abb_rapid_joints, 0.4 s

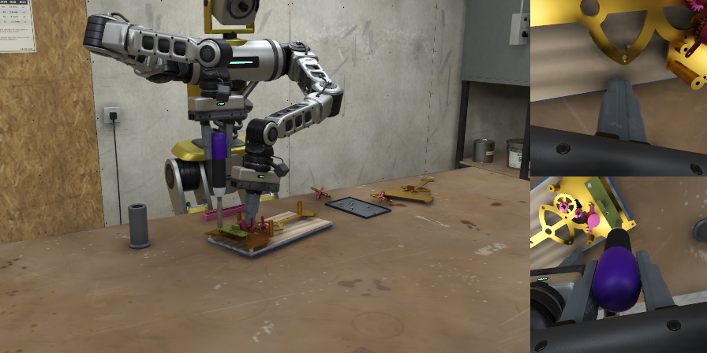R joints 112 44 -115 88 -76 80 40, 502 -247 200, 4 -1 -100, 0 -100 1, 34. L joints 71 -10 -92 58 -105 69 69, 456 -149 19, 7 -21 -98, -1 -98 21, 0. Torso joints 374. Base. Camera 1568 -702 450, -85 46 -25, 47 88 -1
T_ROB_R: MoveAbsJ [111.9,43.7,-114.9,88.5,-75.7,80.3,40.3], vmax, fine, tool0;
T_ROB_R: g_MoveTo 34.0;
T_ROB_L: MoveAbsJ [71.3,-9.7,-92.5,58.0,-105.5,68.6,69.1], vmax, fine, tool0;
T_ROB_L: g_MoveTo 0.0;
Set_torso [373.5];
Set_base [0.0,0.0,0.0];

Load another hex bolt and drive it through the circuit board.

T_ROB_R: MoveAbsJ [112.4,43.8,-114.9,89.1,-76.4,80.1,40.9], vmax, fine, tool0;
T_ROB_R: g_MoveTo 0.0;
T_ROB_L: MoveAbsJ [70.2,-9.9,-93.1,56.7,-105.7,67.9,68.4], vmax, fine, tool0;
Set_base [0.1,0.0,0.0];
